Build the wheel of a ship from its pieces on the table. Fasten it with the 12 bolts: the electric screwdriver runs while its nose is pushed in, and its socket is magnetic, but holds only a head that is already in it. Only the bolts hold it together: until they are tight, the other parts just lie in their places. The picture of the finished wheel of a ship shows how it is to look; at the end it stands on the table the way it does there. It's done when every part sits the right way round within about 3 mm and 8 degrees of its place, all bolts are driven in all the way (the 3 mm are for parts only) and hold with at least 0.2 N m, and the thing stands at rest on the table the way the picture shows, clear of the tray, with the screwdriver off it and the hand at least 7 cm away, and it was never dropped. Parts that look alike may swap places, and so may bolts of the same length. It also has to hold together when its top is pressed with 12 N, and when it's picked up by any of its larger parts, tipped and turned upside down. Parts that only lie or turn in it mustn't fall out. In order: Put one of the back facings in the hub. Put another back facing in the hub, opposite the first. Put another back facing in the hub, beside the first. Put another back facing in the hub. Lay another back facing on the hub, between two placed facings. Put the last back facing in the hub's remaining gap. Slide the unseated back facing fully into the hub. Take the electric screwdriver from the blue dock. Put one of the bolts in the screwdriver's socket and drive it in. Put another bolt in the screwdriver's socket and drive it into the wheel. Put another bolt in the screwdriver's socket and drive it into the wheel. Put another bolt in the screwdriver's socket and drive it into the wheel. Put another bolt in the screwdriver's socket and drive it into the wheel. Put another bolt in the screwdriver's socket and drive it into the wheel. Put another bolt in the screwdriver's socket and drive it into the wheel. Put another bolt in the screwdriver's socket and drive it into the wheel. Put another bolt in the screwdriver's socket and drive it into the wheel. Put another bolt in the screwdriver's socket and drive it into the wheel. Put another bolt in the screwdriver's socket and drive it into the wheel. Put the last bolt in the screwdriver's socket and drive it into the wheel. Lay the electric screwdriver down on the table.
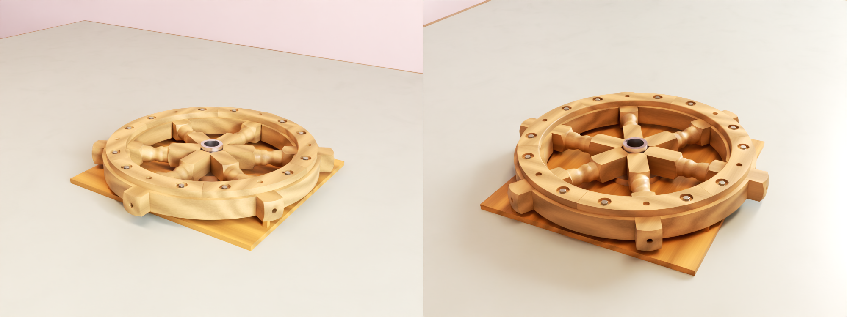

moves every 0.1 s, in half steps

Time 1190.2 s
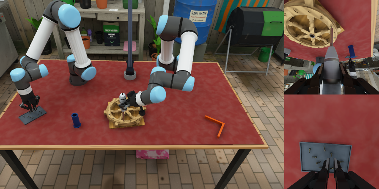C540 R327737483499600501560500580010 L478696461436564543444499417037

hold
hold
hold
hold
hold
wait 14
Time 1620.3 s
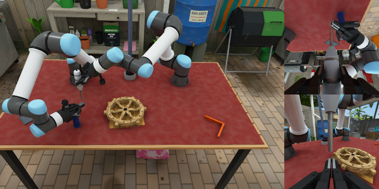C540 R415710471560510579580499439002 L416667474424564506492499400037

L502514493500508500500
R500498500 L501510497
L500506500500502500500
L500504500
L501500497
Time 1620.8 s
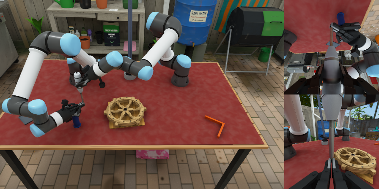C540 R415710471560510579580499439002 L416670473424564509488500401037

L501502497
L500502500
L501502502
L500502500500494500500
L500502500500486500500
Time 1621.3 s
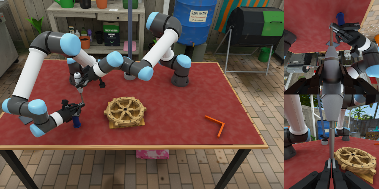C540 R415710471560510579580499439002 L416671473424564508489500401037

L500502500500480500500
L499502498500476500500
L499498498500474500500
L500498500499472498500
L500500500497480499500
